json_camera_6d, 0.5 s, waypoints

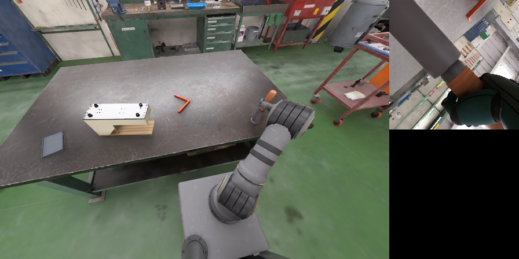R 399 -180 728, 30 -76 57, -95 -25 18, 0, tips 29 55 85, 16 30 60, 4 29 60. Base. Camera 1389, 0 -59 -81
{"arm": {"position": [0.399, -0.180, 0.728], "rotation": [-0.006, 0.597, 0.802, -0.953, -0.246, 0.176], "gripper": 0.000, "thumb": [0.029, 0.055, 0.085], "index": [0.016, 0.030, 0.060], "middle": [0.004, 0.029, 0.060]}, "base": [0.000, 0.000, 0.000]}

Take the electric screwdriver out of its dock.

{"arm": {"position": [0.401, -0.219, 0.672], "rotation": [-0.002, 0.591, 0.806, -0.954, -0.243, 0.176], "gripper": 0.000, "thumb": [0.027, 0.061, 0.081], "index": [0.017, 0.037, 0.043], "middle": [0.005, 0.038, 0.043]}, "base": [0.000, 0.000, 0.000]}
